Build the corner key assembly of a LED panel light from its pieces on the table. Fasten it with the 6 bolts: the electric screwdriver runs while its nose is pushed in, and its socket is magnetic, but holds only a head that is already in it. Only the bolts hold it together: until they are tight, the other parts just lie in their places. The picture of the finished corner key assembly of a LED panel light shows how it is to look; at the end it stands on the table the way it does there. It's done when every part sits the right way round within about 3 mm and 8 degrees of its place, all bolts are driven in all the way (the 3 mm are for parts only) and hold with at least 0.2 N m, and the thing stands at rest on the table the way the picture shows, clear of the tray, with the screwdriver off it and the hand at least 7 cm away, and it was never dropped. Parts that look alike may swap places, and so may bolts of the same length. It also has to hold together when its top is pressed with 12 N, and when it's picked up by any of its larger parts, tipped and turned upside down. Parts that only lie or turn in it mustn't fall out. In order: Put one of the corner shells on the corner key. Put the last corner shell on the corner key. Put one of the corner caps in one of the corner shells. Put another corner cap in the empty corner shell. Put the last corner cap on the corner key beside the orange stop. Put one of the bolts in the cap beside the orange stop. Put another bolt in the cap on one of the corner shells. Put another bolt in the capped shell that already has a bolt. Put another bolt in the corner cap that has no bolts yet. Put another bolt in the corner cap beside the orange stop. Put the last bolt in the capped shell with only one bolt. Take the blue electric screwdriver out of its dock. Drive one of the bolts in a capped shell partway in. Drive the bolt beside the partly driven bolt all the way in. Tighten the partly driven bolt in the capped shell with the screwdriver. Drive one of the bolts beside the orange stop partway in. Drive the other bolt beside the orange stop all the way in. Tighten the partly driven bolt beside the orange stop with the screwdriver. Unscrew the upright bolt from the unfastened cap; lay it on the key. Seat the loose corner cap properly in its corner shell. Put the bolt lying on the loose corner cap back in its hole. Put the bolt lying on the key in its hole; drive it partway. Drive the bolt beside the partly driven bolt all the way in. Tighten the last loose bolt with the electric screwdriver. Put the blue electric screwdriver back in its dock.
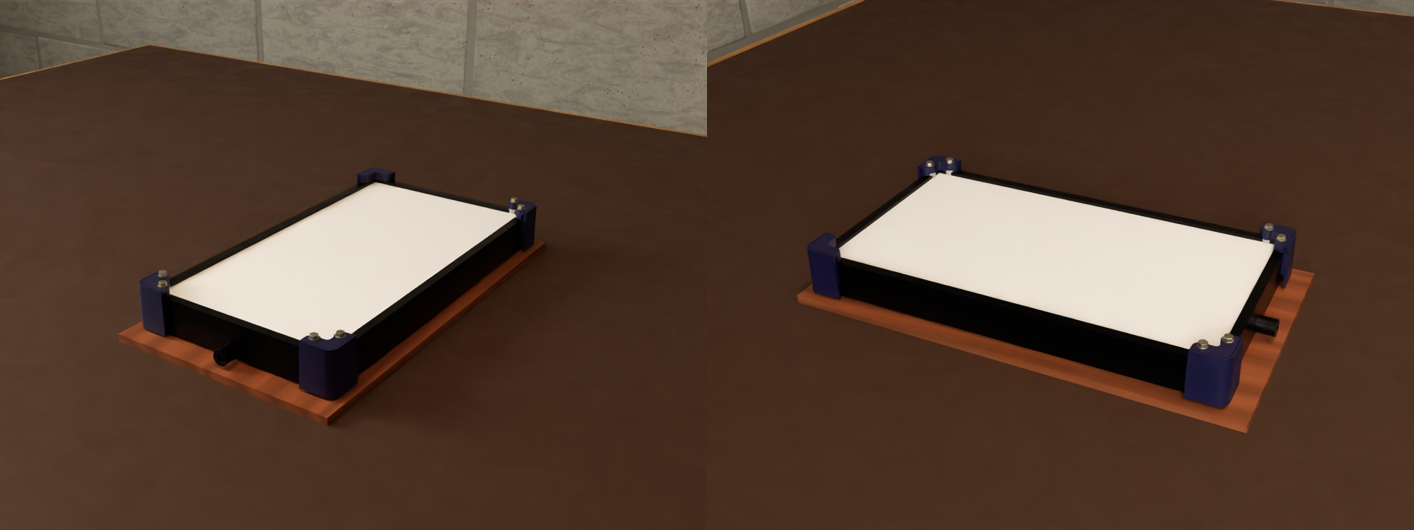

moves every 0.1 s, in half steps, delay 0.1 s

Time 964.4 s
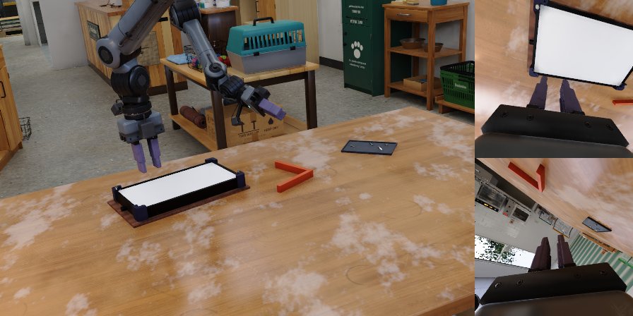C520 R528611648565529430544561566015e457541748 L440611560505600504580493560028e481495523

R581518494534516494500 L539492471500470500500
R576516490534516494500 L540492469499468499500
R573518490532516495500 L538492470499468499500
R572522491534514494500 L540494469499468501500
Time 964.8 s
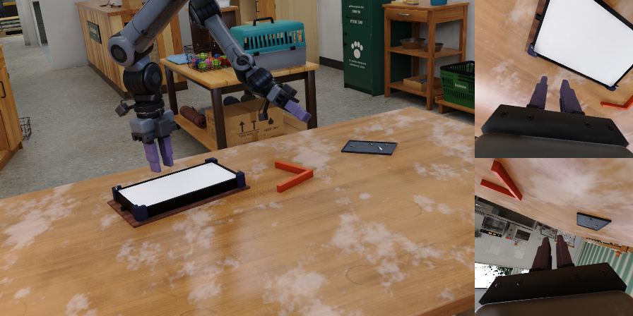C520 R545616646558544431555541573015e475540746 L448609554505600504563494577028e491494517

R572522494532514492503 L543494469499468501500
R571518493532514492500 L543494472500468500500
R568516496534514491500 L538496475497470500500
R565520499534514491500 L536496471497470500500
